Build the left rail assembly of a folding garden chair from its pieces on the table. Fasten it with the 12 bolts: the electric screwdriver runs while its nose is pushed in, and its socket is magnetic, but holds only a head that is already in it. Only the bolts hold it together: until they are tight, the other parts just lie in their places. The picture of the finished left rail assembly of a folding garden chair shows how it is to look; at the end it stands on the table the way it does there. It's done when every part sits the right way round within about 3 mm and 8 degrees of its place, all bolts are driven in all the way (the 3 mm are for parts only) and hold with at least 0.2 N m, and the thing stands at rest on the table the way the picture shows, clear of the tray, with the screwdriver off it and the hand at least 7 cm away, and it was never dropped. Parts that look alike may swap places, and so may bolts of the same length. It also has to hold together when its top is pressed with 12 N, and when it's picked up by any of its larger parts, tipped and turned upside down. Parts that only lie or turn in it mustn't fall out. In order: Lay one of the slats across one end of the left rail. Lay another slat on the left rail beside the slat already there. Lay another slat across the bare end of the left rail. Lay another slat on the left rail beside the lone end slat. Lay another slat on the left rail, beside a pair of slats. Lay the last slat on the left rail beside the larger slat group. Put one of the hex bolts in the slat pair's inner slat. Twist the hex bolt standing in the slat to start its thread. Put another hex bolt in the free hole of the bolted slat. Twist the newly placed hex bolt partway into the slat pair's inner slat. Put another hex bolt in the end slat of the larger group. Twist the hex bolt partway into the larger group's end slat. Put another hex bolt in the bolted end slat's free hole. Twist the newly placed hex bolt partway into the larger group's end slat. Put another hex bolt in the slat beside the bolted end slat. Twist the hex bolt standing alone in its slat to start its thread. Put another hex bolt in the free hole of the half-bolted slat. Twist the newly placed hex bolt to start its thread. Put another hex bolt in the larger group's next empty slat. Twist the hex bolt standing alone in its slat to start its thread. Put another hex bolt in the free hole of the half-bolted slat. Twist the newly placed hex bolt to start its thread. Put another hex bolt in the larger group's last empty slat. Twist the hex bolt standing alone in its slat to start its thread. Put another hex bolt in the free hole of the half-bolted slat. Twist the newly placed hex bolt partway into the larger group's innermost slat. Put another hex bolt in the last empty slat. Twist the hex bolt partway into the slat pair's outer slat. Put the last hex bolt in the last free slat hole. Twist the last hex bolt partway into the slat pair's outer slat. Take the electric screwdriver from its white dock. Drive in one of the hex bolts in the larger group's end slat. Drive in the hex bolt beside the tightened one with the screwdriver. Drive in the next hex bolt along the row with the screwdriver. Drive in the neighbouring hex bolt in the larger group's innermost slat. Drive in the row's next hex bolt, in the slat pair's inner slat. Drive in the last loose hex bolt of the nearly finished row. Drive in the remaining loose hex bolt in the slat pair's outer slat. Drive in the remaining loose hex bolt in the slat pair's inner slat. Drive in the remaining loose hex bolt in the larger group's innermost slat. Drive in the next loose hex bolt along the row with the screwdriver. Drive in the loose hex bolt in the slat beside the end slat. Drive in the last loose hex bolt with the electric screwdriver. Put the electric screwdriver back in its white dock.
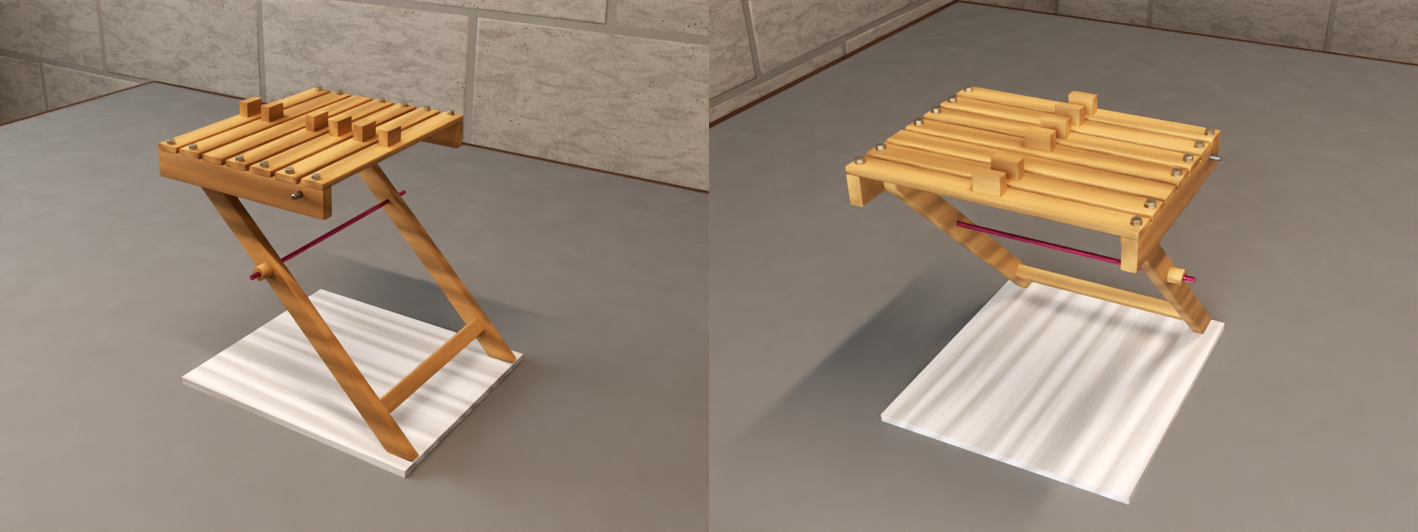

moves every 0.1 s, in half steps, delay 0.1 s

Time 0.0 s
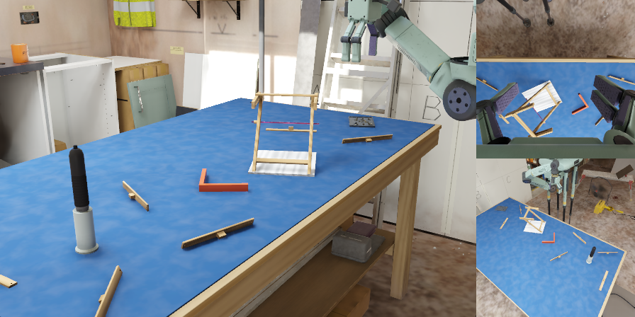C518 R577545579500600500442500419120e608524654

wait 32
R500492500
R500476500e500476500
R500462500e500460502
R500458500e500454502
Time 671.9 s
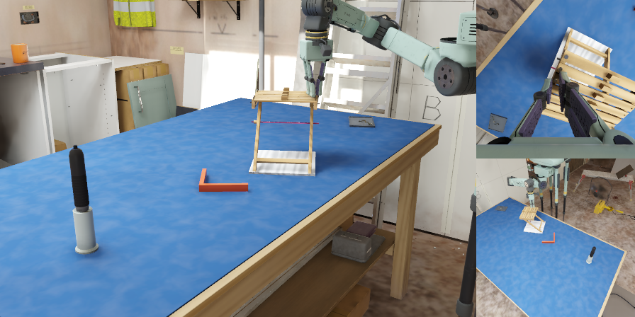C518 R557576640501600503404502473008e618540699

hold
hold
R502502500
R502504500
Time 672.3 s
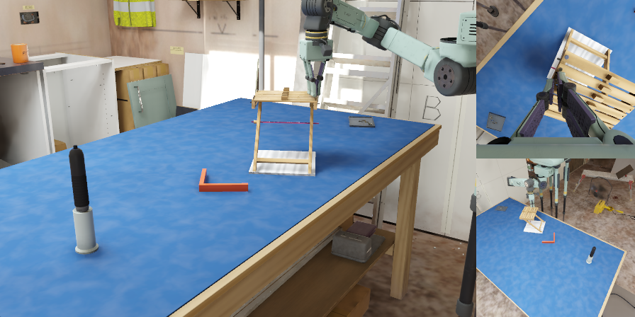C518 R557576640501600503404502473005e618540699

hold
R500506500
R500504500
R500504500500514498500
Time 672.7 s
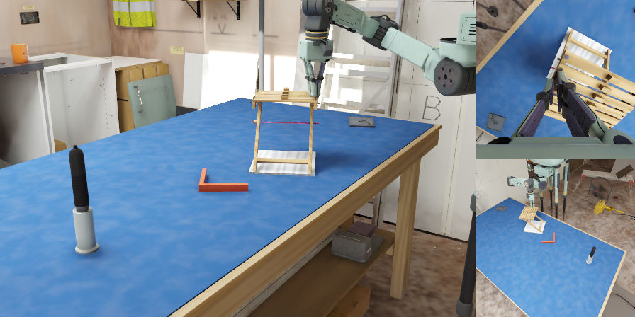C518 R557576640501600503404501473005e618540699

R502504502500546500500
R504504500500576500500
R506504500500588500500
R506504500500590498500
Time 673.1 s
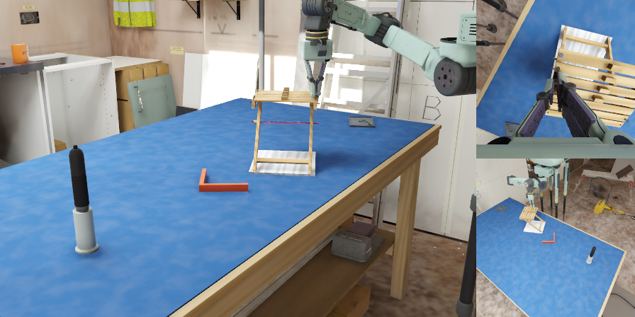C518 R558576640502600502401501510005e621535699

R504504498500588498500
R504504498500590500500
R504504498500590500500
R504504496500590500500
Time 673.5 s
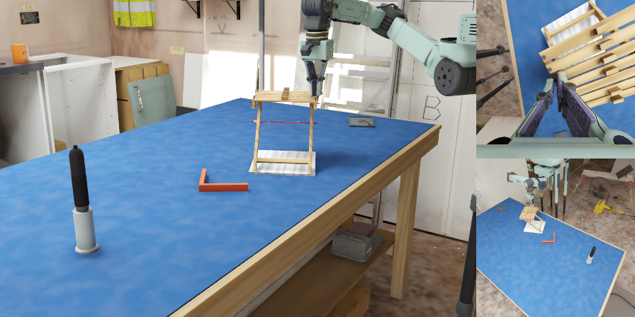C518 R559576640502600501426501568005e625528698

R502504496500590498500
R502504496500592500500
R502504496500590500500
R502504496500592500500
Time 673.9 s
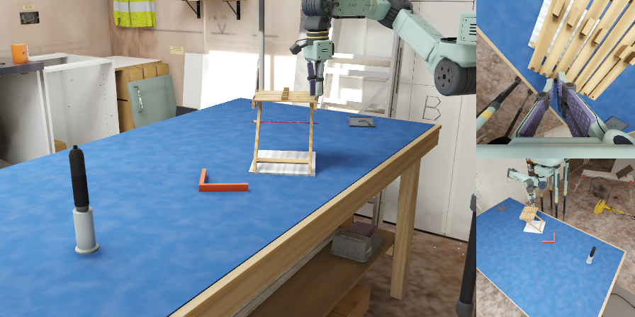C518 R559576639503600499474501597005e627522696

R500504494500590500500
R500504496500578500500
R500504498500544500500
hold
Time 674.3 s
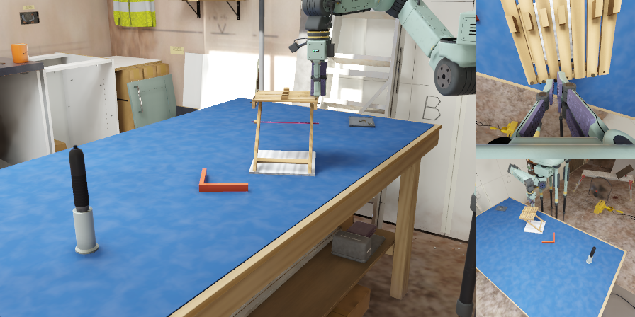C518 R559576638502600498538501592005e632512691

hold
hold
hold
hold
